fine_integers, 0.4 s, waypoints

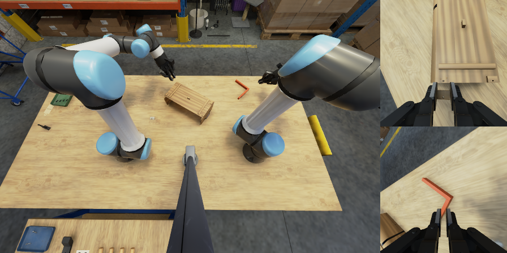R 538 -506 127, 30 46 -84, -27 -80 -54, 8. L 536 130 171, -27 -43 -86, -84 54 -1, 21. Camera -103 0 839, 38 0 -93, 1 -100 0
53843,-50604,12719,-25486,4635,-2960,826,53626,12989,17111,12664,-23373,3537,2095

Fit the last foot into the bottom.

54451,-59665,10922,-26607,9280,-860,913,53591,12903,15077,12671,-23378,3555,24
